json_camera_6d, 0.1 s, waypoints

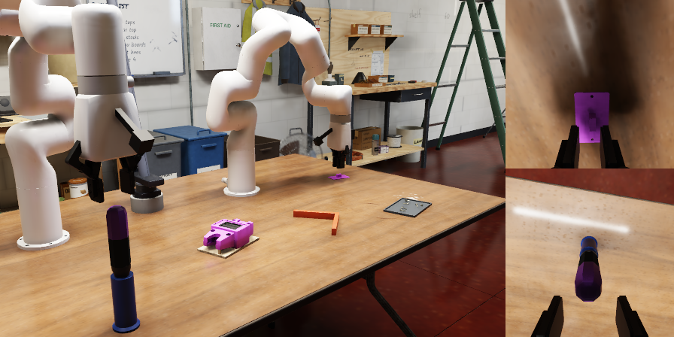R -233 26 787, 1 97 24, -66 19 -73, 50. L 325 -28 1796, 0 97 23, -37 -22 90, 20. Camera 472, -2 -97 -24
{"right": {"position": [-0.233, 0.026, 0.787], "rotation": [0.751, 0.148, -0.643, -0.660, 0.189, -0.727], "gripper": 0.050}, "left": {"position": [0.325, -0.028, 1.796], "rotation": [-0.928, 0.089, -0.363, -0.373, -0.216, 0.902], "gripper": 0.020}}

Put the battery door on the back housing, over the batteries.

{"right": {"position": [-0.233, 0.025, 0.788], "rotation": [0.746, 0.151, -0.649, -0.666, 0.187, -0.722], "gripper": 0.050}, "left": {"position": [0.329, -0.011, 1.806], "rotation": [-0.930, 0.096, -0.356, -0.368, -0.220, 0.903], "gripper": 0.020}}
